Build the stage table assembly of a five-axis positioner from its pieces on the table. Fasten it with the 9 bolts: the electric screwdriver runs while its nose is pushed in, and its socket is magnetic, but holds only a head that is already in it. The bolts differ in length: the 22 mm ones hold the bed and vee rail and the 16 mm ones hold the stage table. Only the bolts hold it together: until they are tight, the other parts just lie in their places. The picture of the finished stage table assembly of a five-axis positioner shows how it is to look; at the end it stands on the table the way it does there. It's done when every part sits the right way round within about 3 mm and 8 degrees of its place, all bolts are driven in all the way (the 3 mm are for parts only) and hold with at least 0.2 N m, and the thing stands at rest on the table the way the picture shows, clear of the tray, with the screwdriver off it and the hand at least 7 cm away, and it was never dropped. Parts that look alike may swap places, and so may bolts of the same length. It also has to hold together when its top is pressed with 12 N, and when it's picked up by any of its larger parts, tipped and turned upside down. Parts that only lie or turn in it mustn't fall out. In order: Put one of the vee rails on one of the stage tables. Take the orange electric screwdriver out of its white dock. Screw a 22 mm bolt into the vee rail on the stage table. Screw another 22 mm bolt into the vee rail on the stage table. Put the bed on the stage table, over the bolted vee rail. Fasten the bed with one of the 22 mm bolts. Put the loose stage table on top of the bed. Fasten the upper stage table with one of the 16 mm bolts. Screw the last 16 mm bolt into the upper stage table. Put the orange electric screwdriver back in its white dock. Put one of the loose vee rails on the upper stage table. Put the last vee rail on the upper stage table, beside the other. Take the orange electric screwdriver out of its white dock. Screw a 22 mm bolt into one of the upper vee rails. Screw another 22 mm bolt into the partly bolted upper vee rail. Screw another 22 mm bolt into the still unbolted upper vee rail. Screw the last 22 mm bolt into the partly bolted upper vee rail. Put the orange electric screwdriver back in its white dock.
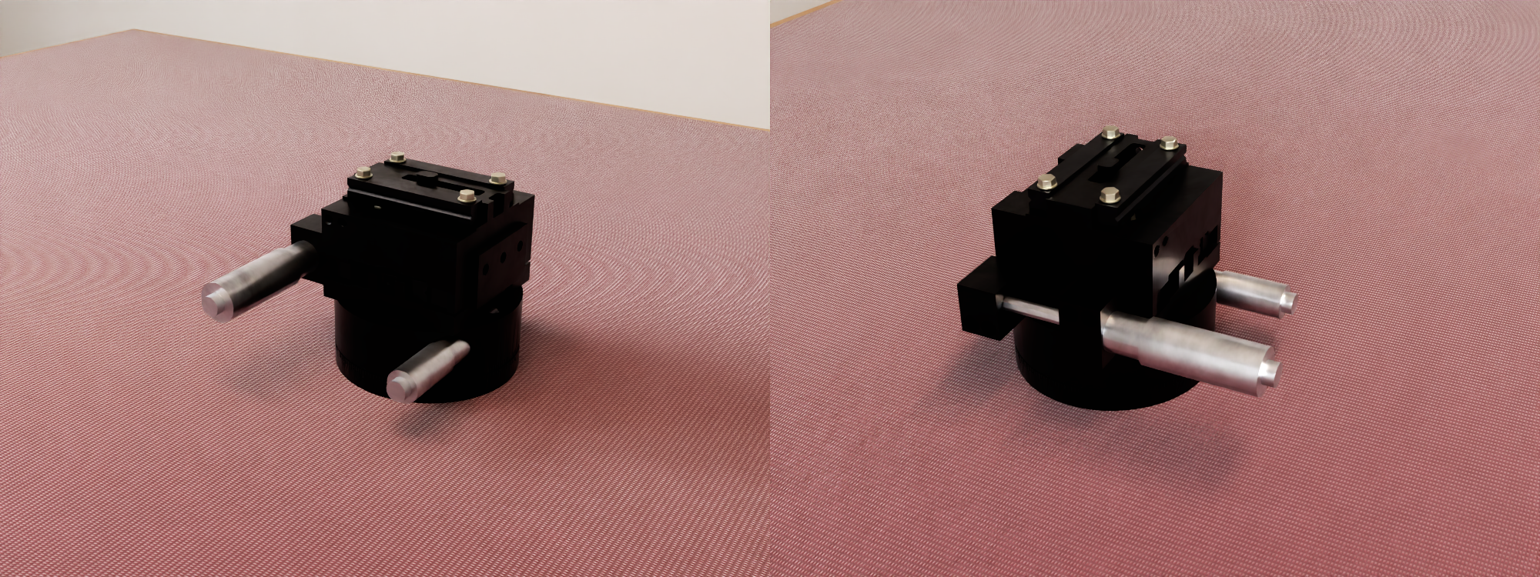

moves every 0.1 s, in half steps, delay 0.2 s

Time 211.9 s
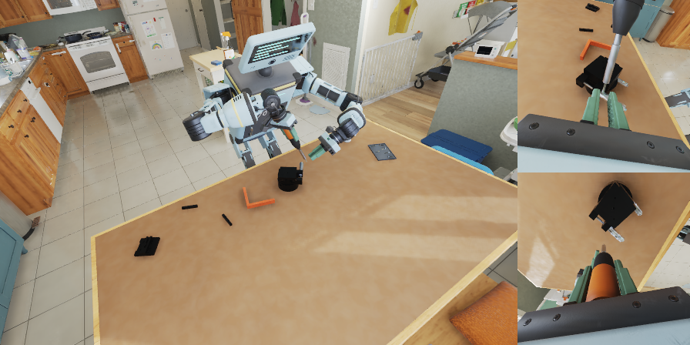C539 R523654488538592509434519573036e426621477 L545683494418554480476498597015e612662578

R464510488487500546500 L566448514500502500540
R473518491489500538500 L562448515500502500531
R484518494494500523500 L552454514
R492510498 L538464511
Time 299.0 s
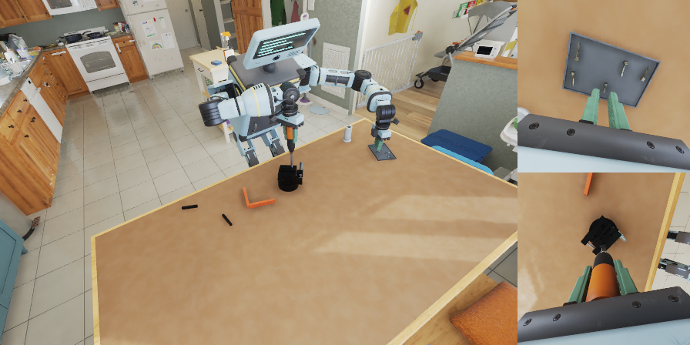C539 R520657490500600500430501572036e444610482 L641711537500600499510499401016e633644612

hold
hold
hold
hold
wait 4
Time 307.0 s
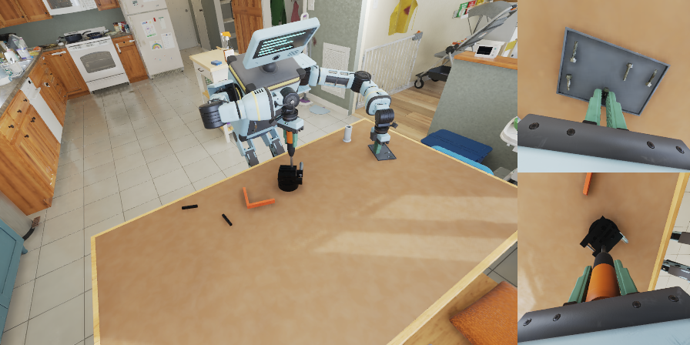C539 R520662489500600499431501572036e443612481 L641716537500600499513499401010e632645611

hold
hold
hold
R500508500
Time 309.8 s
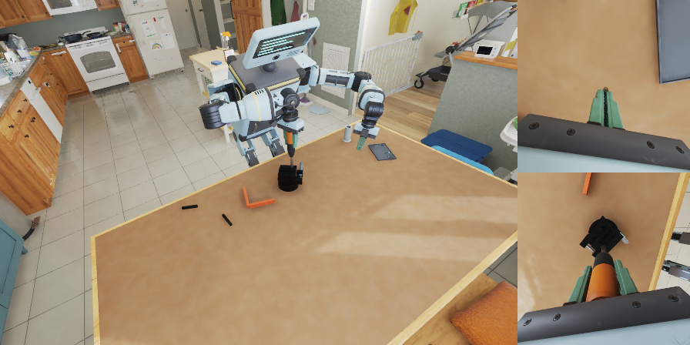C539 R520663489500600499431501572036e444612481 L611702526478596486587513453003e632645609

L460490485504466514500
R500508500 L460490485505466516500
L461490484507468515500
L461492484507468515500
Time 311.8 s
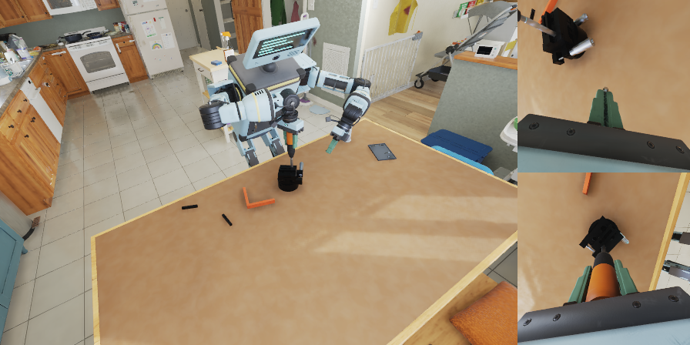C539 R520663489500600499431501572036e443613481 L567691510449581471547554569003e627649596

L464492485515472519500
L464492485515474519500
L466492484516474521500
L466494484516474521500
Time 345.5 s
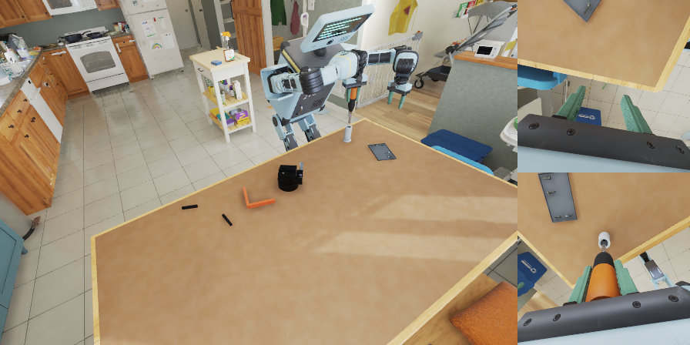C539 R612657575501600499401501485036e549607531 L676675587500600502451499587060e706629658

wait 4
R499496498
R497488495
R495484492
R496500493
R498518497
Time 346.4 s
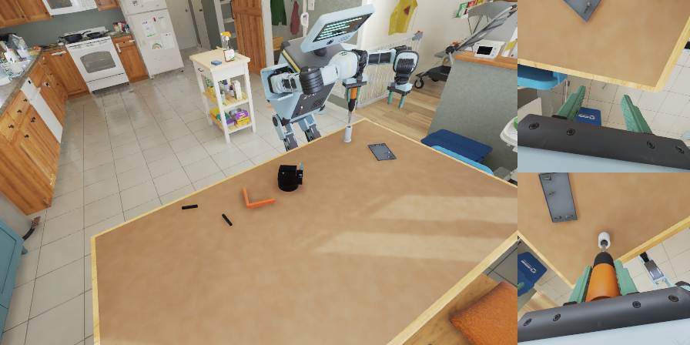C539 R611656575501600499401500485036e548607530 L677675587500600502451499587060e706629658

R500516500
hold
hold
hold
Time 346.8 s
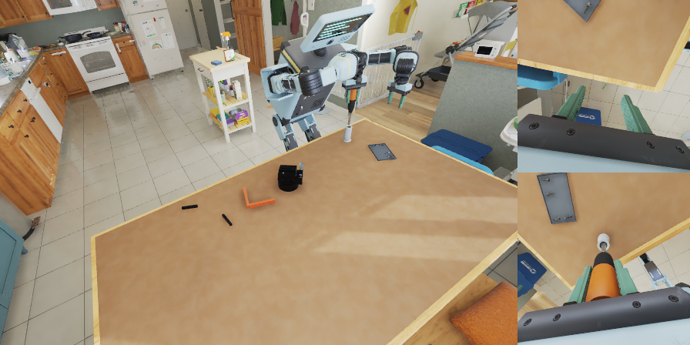C539 R611658574501600499401500485036e547608530 L677675587500600502451499587060e706629658

hold
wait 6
R498506501
R498526504
R497544502
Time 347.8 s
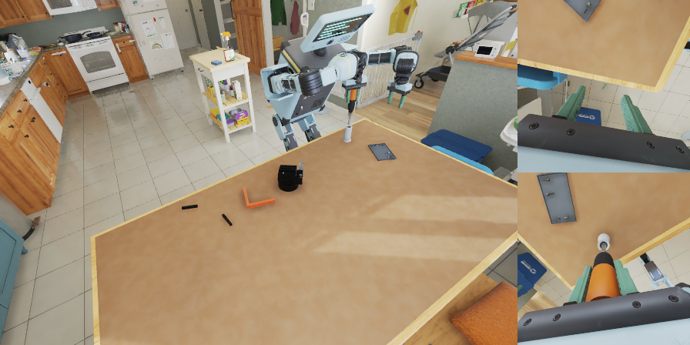C539 R611658574501600499401501485036e548608530 L677675587500600502451499587060e706629658

R498554501
R499560498
R500560500
R500554500
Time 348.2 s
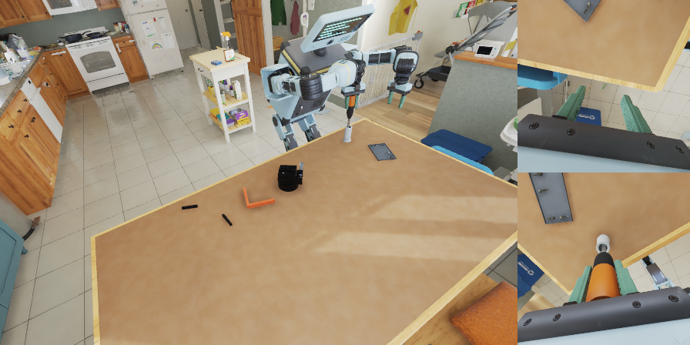C539 R610669574501600499401500485036e548613529 L677675587500600502451499587060e706629658

R500540500
R500528500e502510499
R500518500
R501512502
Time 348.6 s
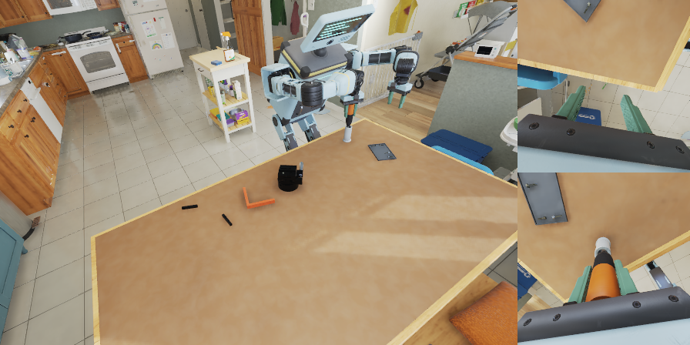C539 R610680574501600499401500485036e549620528 L677675587500600502451499587060e706629658

R501510502
R500510500
hold
hold
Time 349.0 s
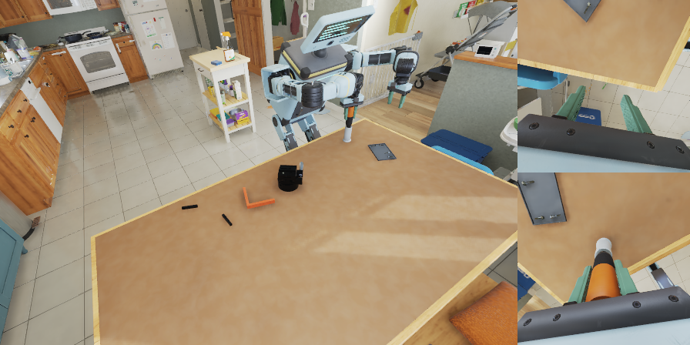C539 R611683574501600499401501485036e549622528 L677675587500600502451499587060e706630658

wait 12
R498502501499500503526
L500486500
L500468500
L499450498
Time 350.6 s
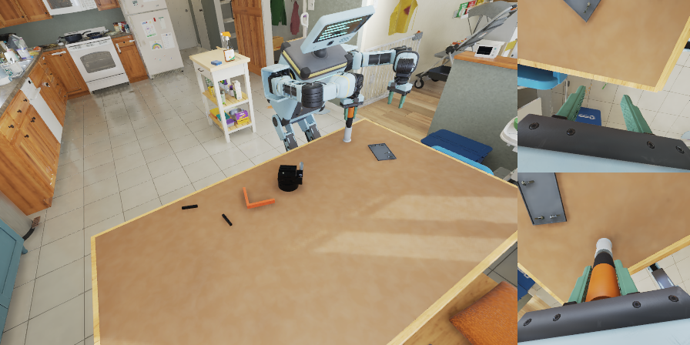C539 R611683574501600499401501485042e549622528 L677675587500600502451499587060e706630658

L497438499
L500442500
L500454500
L500472500
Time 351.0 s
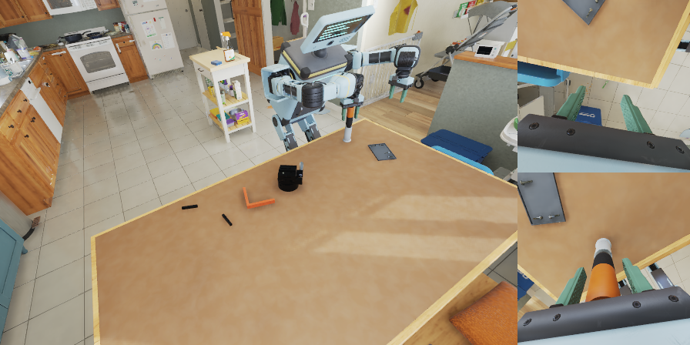C539 R611683574500600499401500485062e549622528 L676665587500600502451499587060e706627657

R500500500500500500504
R500484500
R499460498500500500506
R502432499
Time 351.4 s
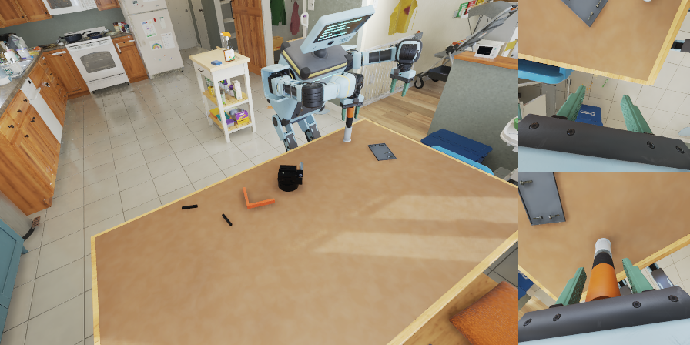C539 R611683574500600499401500485066e550622528 L676658587500600502451499587060e706624656

R500412500502500499503
R487418487502490496500
R467438464505476492500
R447468444507466488500
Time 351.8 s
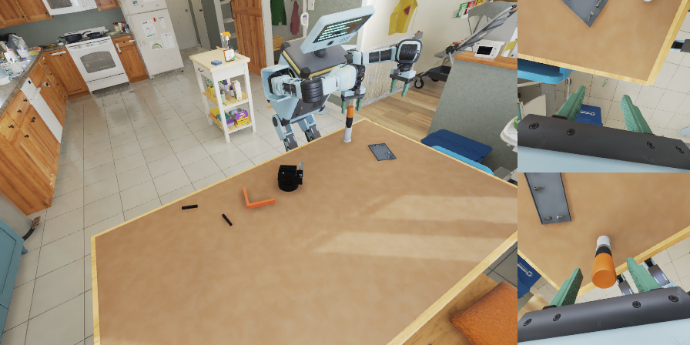C539 R611670574501600499401501485075e548615528 L677658587500600502451499587060e706624656

R432492432506460487500e385524462
R426506426506458487500
R427512428505460485500
R430518428505460485500
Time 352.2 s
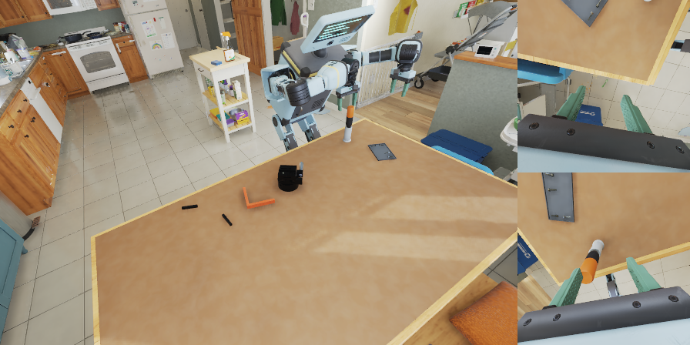C539 R600661563509600504408510462075e529616522 L676658587500600502451499587060e706624656

R431518426502460484500
R433518426502462484500
R436520430501462483505
R435520428500462481500
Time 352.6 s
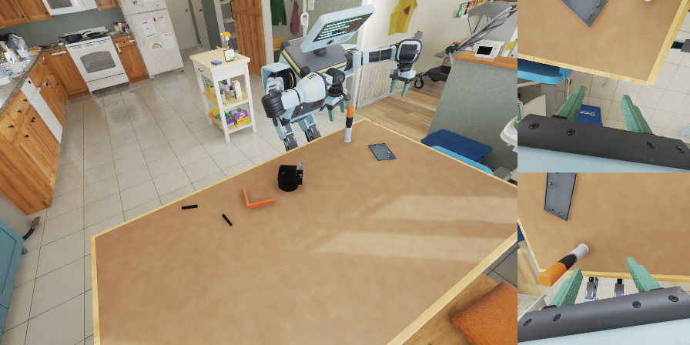C539 R584664547519598511426522437075e501626520 L677658587500600502451499587060e705624656

R435518425498462482512
R432518425497462481500
R430520428497462481500e428508537
R430522428494462480500
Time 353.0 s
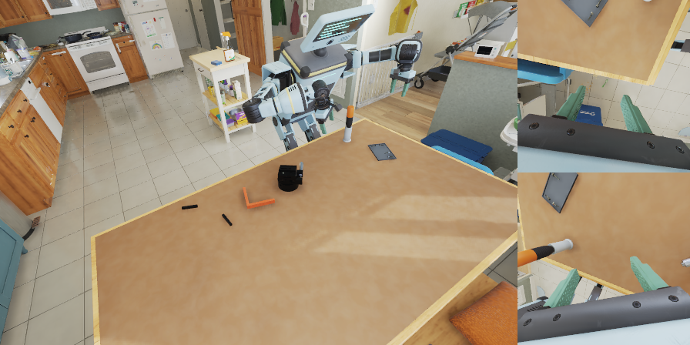C539 R570668530528594518451530418092e480633526 L676658587500600502451499587060e705624656

R433520429493464478500
R433522429495464477500
R430524428494462475500
R428524430491462475500
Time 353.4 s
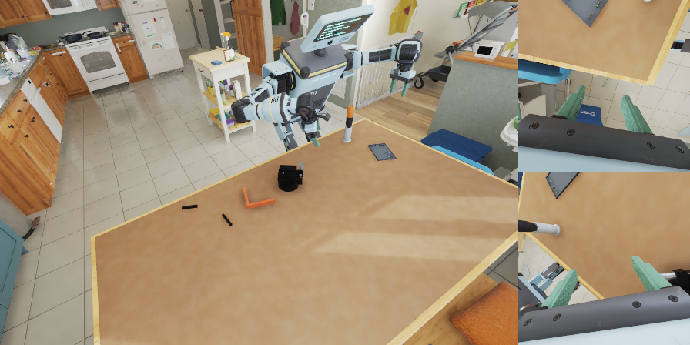C539 R554673514537590524481533408092e466636534 L676658587500600502451499587060e706624656

R432522432488464474500
R433522429490462473500
R431522426489462472500
R434522431485462469500e521510484 L500500500
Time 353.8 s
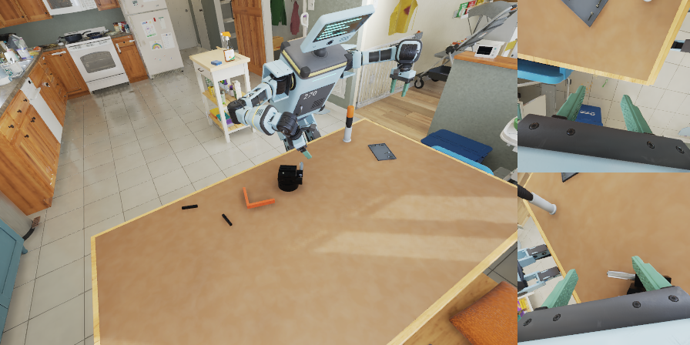C539 R539678499546583531513528405092e461638538 L676658587500600502451499587060e706624656

R439524435483460466500
R454516451485466469500
R474510471488474477500
R489506486491484487500
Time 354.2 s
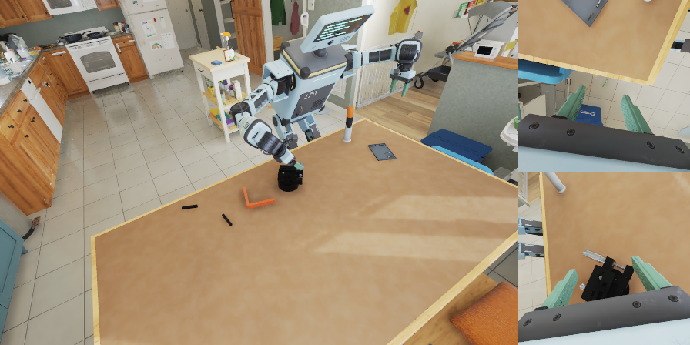C539 R524683483555575538546511412092e466641534 L676658587500600502451499587060e706624656

hold
hold
hold
hold
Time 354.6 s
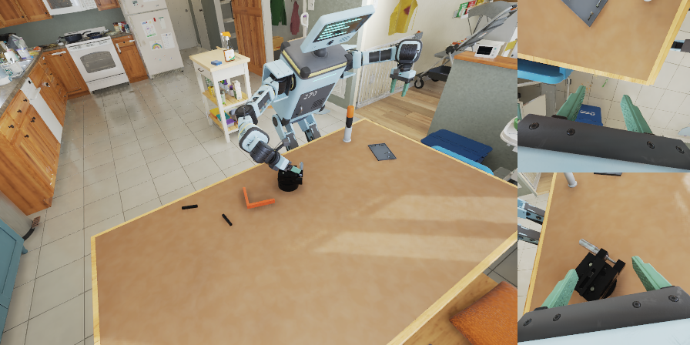C539 R520684479558570541557500418092e471643532 L677658587500600502451499587060e706624656

hold
B500497500
B500493500
B500490500
B500487500
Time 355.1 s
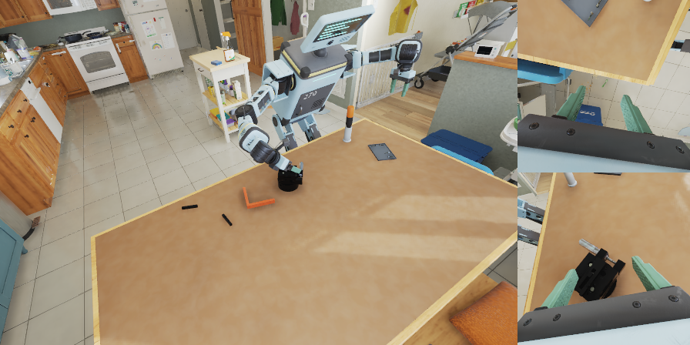C539 R520684479558571540557500418092e470643532 L676658587500600502451499587060e705624655

B500483500
B500480500
B500477500
R499500498 B500475500
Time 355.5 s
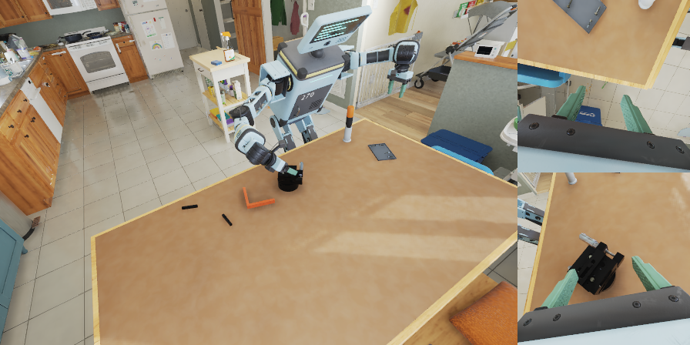C539 R515684476558571540557500418092e465643529 L671658584500600502451499587060e700624653

B499472500
B499470500
B500468501
B500466501
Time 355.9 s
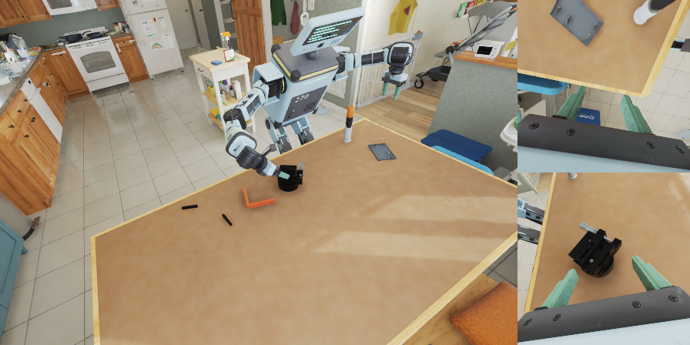C539 R505684470558571540557500418092e456643523 L662658578500600502451499587060e690624647

B500465500
B500463500
B500463500
B499462500
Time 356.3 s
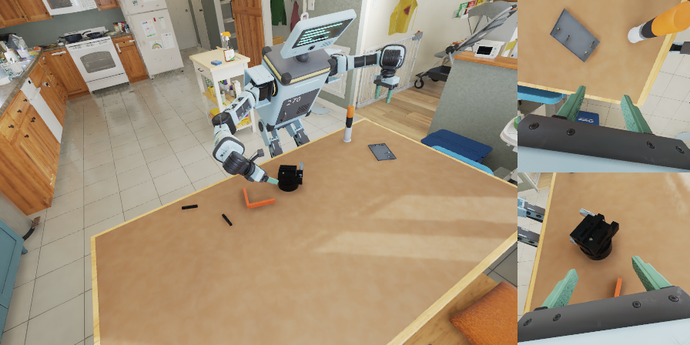C539 R492684463558571541557500418092e443643516 L648658571500600502451499587060e677624640

B499462500
B500462500
B500463500
B500463500
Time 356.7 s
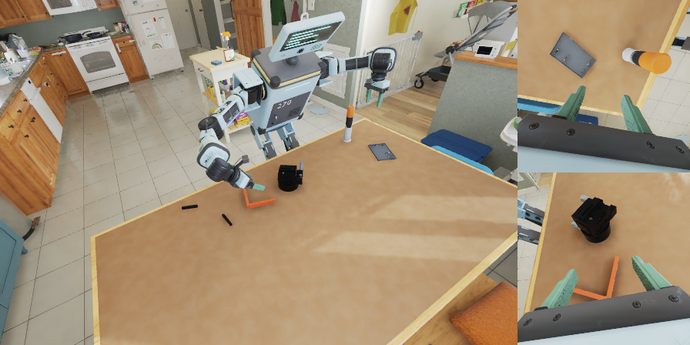C539 R477684455558571541557500418092e428643508 L634658563500600502451499587060e663624632

B500464501
B499466501
B499468500
B500470500
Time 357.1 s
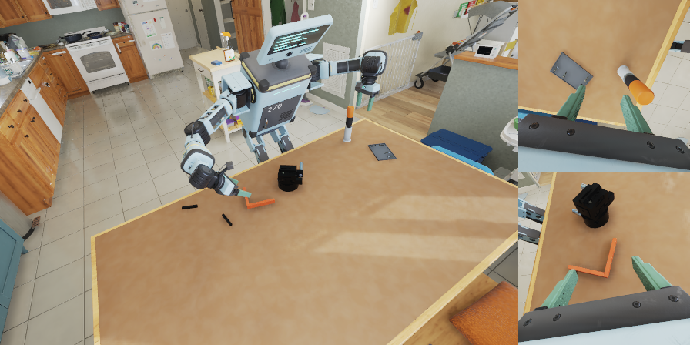C539 R463684447558571541557500418092e414643499 L619658555500600502450499587060e648624624

B500473500
B500475500
B500478500
B500481500
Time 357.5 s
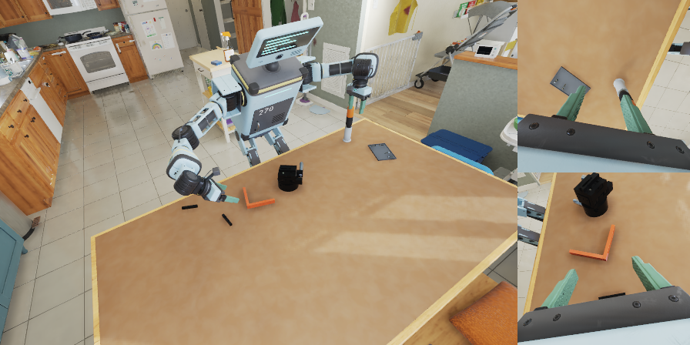C539 R452684440558571541557500418092e402643493 L608658548500600502450499587060e637624617

B500484500
B500487500
B500491500
B500494500
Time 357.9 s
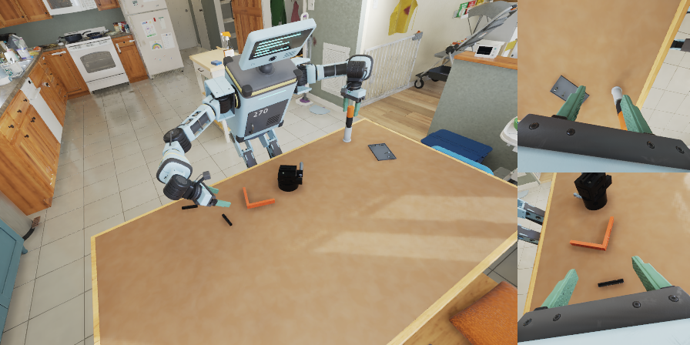C539 R444684436558571541557500418092e394643488 L600658544500600502450499587060e629624613

hold
hold
hold
hold
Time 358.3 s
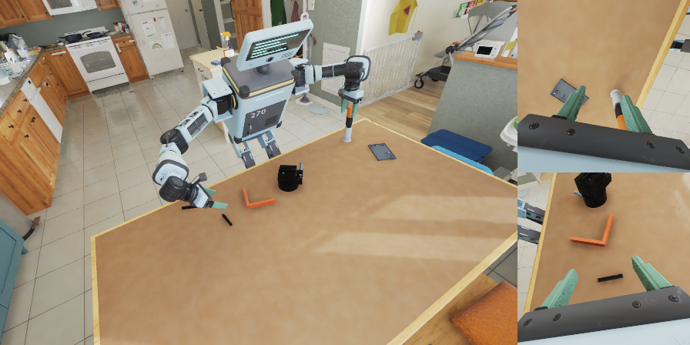C539 R441684434558571541557500418092e392643487 L597658543500600502450499587060e626624612

hold
hold
hold
hold
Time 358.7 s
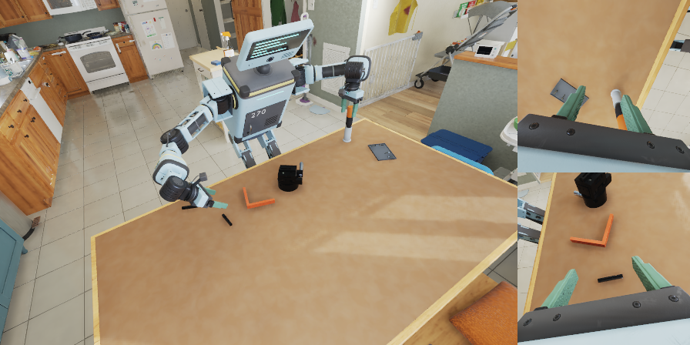C539 R442684434558571541557500418092e392643487 L598658543500600502450499587060e627624612

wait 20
R500508500
R501526502
R504546502
R506562501
R506570501
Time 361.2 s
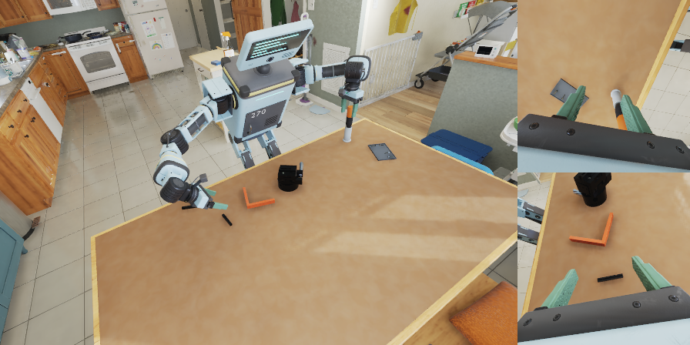C539 R442687435558571541557500418092e392644487 L598658543500600502450499587060e627624612

R502570503
R500562504
R499548503500502500500
R499532503
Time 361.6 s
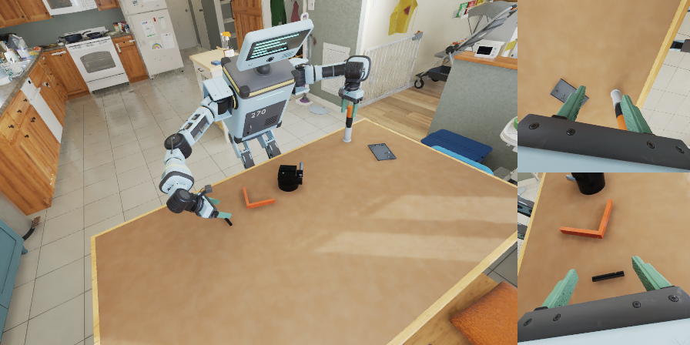C539 R443702435558570541557500418092e395650487 L598658543500600502450499587060e627624612

hold
hold
hold
R499500498
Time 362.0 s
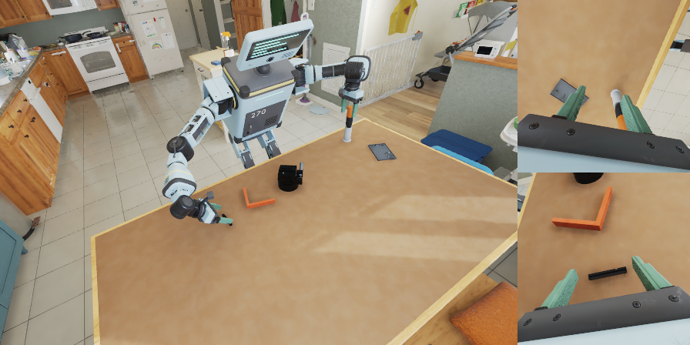C539 R443709436558570540557500418092e396653487 L598658543500600502450499587060e627624612

hold
hold
hold
hold
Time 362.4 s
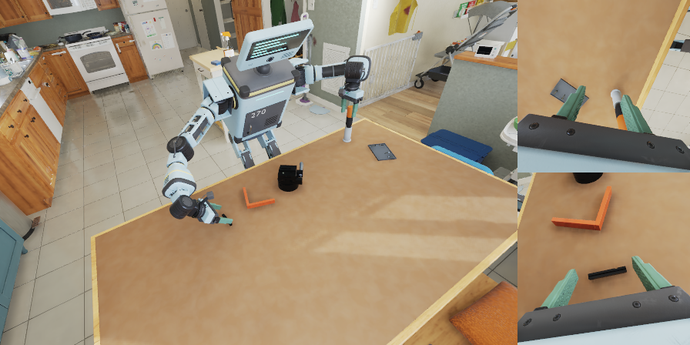C539 R442709435558570540557500418092e396653487 L598658543500600502450499587060e627624612

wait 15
R499504498
R495518496
R494532494
R498536497
R500528500
R501516502
